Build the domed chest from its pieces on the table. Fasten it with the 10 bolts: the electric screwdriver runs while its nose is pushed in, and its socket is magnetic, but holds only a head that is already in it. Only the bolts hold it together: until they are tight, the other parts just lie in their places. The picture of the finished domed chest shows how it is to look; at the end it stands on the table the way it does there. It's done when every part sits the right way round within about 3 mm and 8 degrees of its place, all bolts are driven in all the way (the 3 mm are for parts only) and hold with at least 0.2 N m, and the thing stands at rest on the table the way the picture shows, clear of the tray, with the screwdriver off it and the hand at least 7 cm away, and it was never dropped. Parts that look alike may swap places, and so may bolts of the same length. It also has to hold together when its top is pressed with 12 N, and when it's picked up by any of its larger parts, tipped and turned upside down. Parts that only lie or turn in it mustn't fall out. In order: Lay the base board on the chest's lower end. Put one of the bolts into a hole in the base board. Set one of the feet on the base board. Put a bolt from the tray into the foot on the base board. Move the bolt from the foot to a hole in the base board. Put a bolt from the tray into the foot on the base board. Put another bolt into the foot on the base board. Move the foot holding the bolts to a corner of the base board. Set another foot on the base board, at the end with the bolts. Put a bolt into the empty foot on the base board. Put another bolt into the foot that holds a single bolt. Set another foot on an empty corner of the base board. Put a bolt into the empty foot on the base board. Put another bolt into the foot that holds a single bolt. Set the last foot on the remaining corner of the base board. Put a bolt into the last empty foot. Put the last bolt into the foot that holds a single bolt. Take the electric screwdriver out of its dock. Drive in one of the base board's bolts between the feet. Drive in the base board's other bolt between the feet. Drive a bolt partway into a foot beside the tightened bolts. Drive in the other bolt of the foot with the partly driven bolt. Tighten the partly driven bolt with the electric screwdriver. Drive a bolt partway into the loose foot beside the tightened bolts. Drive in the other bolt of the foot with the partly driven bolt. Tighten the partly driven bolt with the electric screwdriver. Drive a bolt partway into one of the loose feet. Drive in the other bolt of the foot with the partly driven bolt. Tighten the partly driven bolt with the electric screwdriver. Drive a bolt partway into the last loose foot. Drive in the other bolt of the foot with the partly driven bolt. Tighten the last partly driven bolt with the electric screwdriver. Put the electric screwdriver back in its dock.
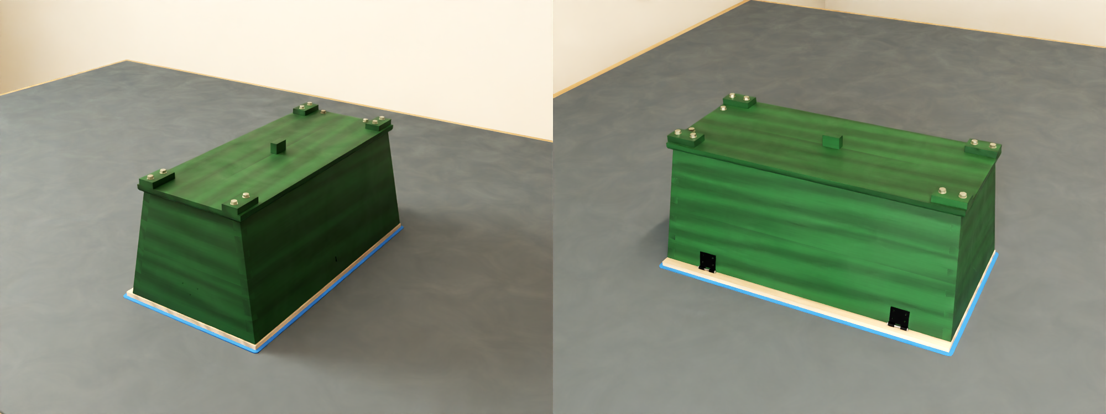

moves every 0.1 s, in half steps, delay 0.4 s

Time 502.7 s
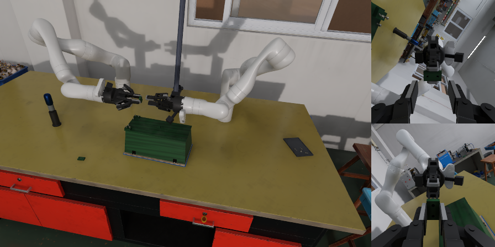C535 R454628479599500483486552416017e333575533 L464630477401500516491416447044e593568473

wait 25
L497500501499502502500
L489502502499508504500
L480504501499512504500
L480504503499510502500
L485502501
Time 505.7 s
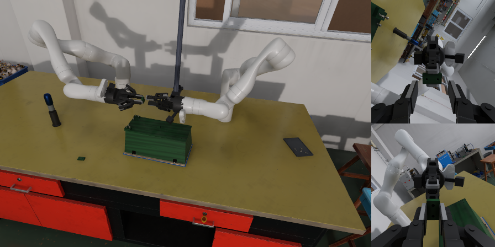C535 R455629479598500482485552416017e333577532 L464630477401500516491416447044e593568473

L489500502
L493500502
hold
hold
L500500500500500500460
